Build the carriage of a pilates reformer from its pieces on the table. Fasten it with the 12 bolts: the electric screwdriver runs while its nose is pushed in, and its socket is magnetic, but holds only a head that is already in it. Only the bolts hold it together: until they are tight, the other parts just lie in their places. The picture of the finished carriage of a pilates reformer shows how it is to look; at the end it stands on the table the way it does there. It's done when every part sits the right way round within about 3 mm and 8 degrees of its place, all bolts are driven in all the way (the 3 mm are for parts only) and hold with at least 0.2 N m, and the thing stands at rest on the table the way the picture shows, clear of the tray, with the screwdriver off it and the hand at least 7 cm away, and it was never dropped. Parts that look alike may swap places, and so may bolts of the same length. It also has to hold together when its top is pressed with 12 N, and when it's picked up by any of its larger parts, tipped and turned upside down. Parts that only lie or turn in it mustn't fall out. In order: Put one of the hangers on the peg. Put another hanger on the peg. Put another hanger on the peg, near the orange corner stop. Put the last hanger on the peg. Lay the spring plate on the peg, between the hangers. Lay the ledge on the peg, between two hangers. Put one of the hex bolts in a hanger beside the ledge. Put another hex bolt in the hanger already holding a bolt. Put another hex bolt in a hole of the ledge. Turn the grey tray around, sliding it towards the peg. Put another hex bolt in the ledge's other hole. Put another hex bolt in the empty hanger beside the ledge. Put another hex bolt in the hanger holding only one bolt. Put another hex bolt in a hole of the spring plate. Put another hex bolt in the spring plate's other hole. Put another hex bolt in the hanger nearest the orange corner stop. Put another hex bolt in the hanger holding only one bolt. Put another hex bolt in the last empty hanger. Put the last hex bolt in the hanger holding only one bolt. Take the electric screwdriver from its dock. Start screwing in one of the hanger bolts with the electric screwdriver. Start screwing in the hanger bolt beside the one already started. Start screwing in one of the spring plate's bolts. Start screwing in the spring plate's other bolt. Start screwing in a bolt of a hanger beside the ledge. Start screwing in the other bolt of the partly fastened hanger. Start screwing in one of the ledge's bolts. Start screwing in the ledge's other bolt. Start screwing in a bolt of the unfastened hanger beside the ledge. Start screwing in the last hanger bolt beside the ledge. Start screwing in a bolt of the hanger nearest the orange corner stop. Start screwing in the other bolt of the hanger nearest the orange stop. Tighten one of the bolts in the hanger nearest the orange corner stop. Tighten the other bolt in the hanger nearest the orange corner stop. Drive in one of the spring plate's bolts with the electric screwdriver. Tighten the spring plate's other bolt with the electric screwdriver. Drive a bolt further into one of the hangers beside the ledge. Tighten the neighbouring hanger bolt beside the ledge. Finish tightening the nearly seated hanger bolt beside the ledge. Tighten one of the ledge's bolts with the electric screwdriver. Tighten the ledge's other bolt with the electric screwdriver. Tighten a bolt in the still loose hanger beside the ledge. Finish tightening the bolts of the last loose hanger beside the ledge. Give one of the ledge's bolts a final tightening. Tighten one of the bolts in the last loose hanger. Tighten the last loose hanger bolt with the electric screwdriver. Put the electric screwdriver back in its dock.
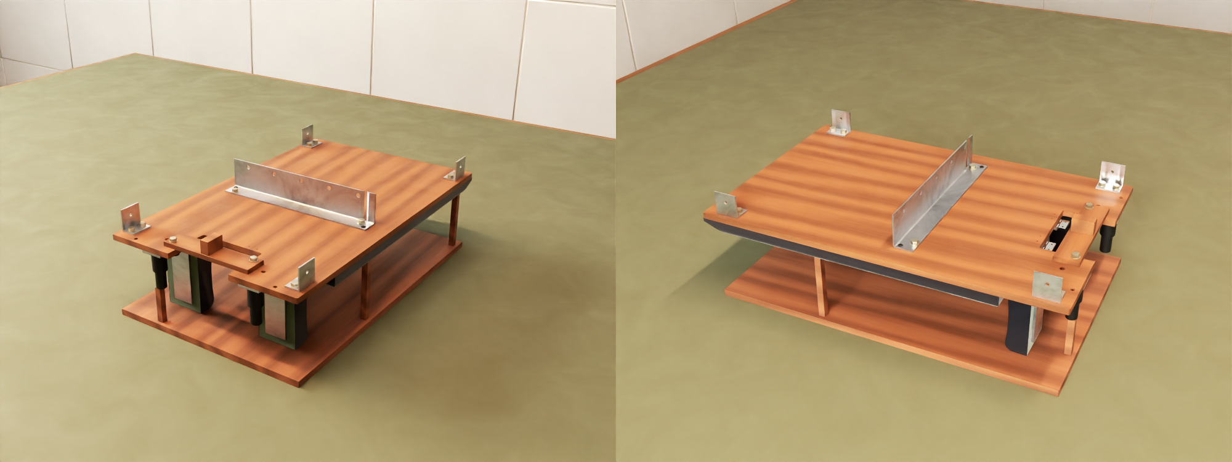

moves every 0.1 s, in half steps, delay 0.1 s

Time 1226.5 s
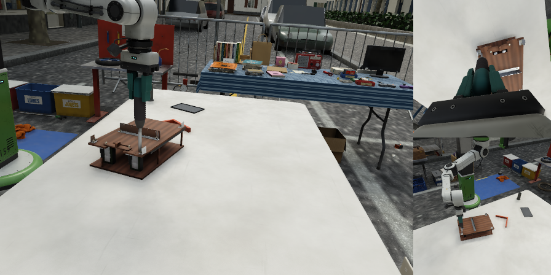C521 R457563486500600500409500542032e380496514

hold
hold
hold
hold
R500496500
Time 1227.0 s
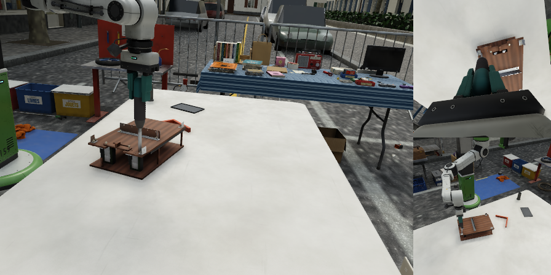C521 R457563486499600500409500542032e380496514

R500494500
hold
hold
hold
hold
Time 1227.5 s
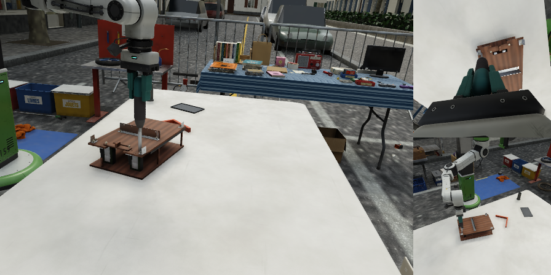C521 R457562486499600500409500542032e380496514

hold
hold
hold
hold
hold
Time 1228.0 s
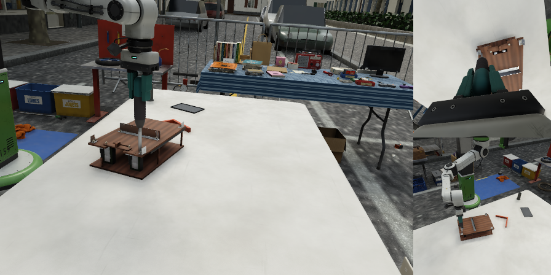C521 R457562486500600500409500542032e380495514

hold
hold
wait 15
R498492500
R498486502
R498478502e494498499
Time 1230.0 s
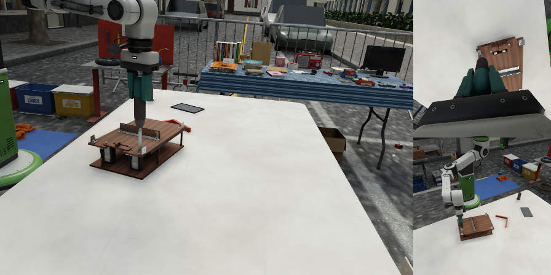C521 R457562486499600500409500542032e380495514

R500470502
R502470502
R507478505
R511488506
R513494506
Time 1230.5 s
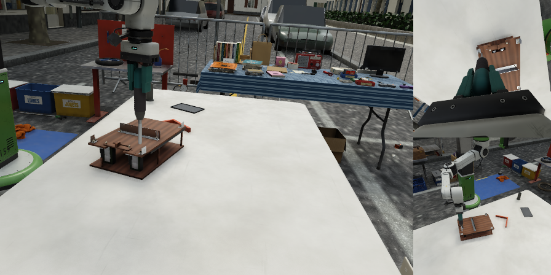C521 R457556487499600500409500542032e380493514

R511496504
hold
hold
hold
hold
